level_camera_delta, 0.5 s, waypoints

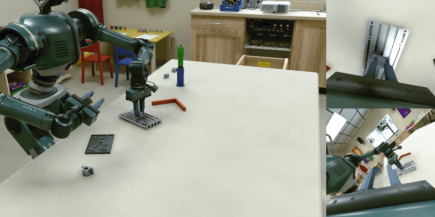R -249 469 1195, 36 -9 93, 82 50 -27, 36. L -114 643 1449, 0 100 0, -69 0 -72, 20. Base. Camera 682, 0 39 92, 100 1 0

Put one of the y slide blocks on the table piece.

R487540439477497492507 L499472501500500500513
